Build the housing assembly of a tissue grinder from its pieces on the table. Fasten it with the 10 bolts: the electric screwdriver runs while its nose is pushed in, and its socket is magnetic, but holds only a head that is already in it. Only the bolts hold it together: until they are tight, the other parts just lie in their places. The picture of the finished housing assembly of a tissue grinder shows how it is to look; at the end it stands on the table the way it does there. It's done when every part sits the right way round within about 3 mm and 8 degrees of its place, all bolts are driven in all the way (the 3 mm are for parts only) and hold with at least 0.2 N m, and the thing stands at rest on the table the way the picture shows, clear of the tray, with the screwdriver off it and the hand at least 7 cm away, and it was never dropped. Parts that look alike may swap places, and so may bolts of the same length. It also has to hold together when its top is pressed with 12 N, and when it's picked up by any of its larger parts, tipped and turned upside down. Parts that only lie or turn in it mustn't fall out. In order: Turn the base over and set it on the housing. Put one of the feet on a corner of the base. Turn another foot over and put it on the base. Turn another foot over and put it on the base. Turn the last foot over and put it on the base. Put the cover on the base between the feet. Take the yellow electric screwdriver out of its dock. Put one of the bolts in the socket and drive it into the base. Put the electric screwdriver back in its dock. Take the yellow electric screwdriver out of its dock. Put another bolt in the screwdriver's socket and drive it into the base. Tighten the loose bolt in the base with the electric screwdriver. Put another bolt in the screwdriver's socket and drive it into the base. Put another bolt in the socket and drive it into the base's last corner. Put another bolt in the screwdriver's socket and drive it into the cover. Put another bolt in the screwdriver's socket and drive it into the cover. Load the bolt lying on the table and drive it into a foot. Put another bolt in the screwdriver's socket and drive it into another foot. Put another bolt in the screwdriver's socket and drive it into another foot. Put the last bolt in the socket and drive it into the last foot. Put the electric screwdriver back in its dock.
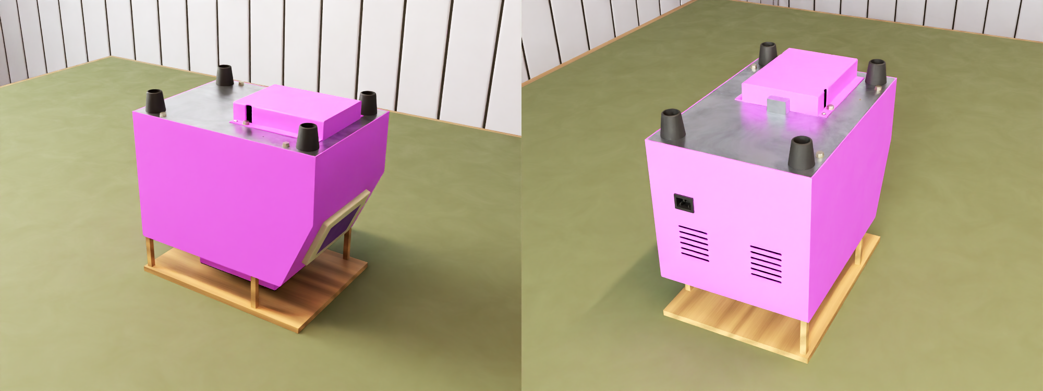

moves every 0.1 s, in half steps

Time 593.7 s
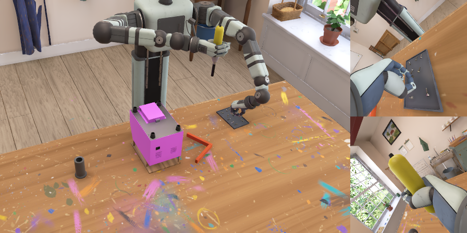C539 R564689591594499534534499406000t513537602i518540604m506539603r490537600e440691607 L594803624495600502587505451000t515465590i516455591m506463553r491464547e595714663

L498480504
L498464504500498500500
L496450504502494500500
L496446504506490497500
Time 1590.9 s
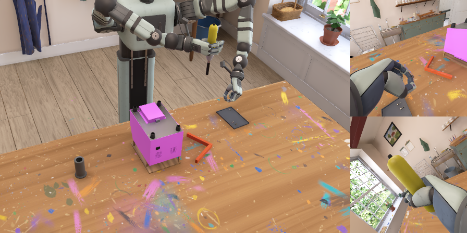C539 R558689595593495536535499407000t512546597i518539604m504534601r490535600e442666616 L575772611445579473459503591000t515465590i516455591m506462552r492464547e594683694

L491486489492496517500
L493488489492496517500
L493488487492498517500
L493488489494498517500
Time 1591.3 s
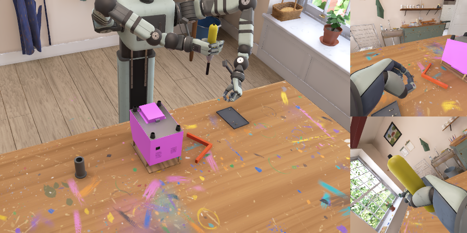C539 R558689595593495536535499407000t512546597i518539604m504534601r490535600e442666616 L574769608436569467457503590000t515465590i516455591m506462552r492464547e596688695

L491486489492496517500
L489486489492496519500
Rr501499500 L489484487492496519500
L491486487490496519500
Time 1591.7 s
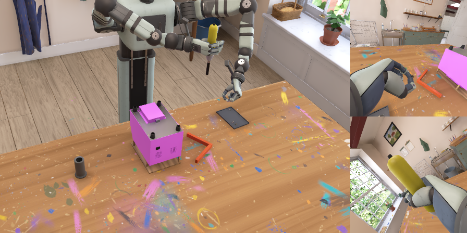C539 R558689595593495536535499407000t512546597i518539604m504534601r490535601e442666616 L572766605428558462454501589000t515465590i516455591m506462552r492464547e597692695

L491486487490496517500
Rr501497499 L489486489490496517500
Rr501497498 L489486489490496519500
L491488487490496519500
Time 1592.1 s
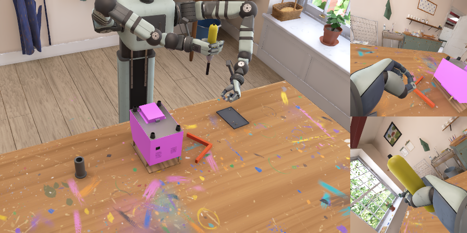C539 R558689595593495536535499407000t512546597i518539604m504534601r491535601e442666616 L570763602422544456451501587000t515465590i516455591m506462552r492464547e599697695

Rr500498499 L491488487490496517500
Rr499500500 L489486487490498517500t500495497
L491486487490498517500
Rt506518489r501499499 L491488489490496517500
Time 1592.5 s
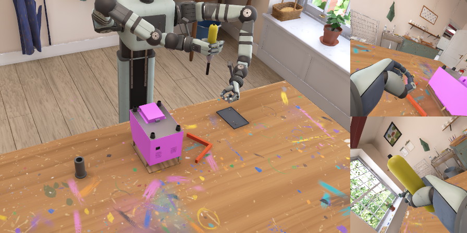C539 R558689595593495535535499407000t512546597i518539604m504534601r490536601e442666616 L568760598418530451449501586000t515465590i516455591m506462552r492464547e599702693

L489488489490496517500
L489488489490496517500
Rr500499500 L489488489490496517500
L489488489492496515500
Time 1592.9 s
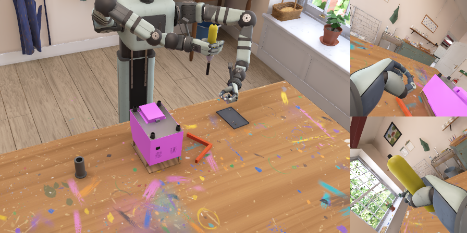C539 R558689595593495536535499407000t512546597i518539604m504534601r491535600e442666616 L566758595416515447447500585000t515465590i516455591m506462552r492464547e599707691

L491488489492498515500
L491488489492498515500
L489490491491498513500
L489490493491496511500
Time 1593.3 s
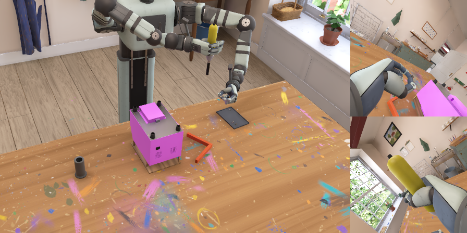C539 R558689595593495535535499407000t512546597i518539604m504534601r490536601e442666616 L565755593416503445445500584000t515465590i516455591m506462552r492464547e598712688

L491490493491496511500
Rr501498499 L491490491491498513500
L491490491491498513500
L491490491491498511500
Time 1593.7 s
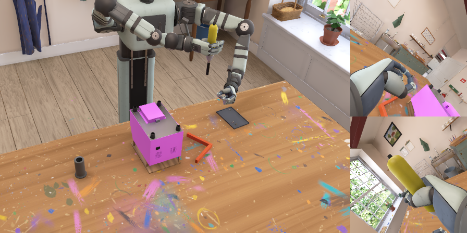C539 R558689595593495536535499407000t512546597i518539604m504534601r491536601e442666616 L564753590418492444444500583000t515465590i516455591m506462552r492464547e597716685

Rr500499499 L491492493491496511500
L489490493493498511500
L491490493493498511500
L493492495495498509500
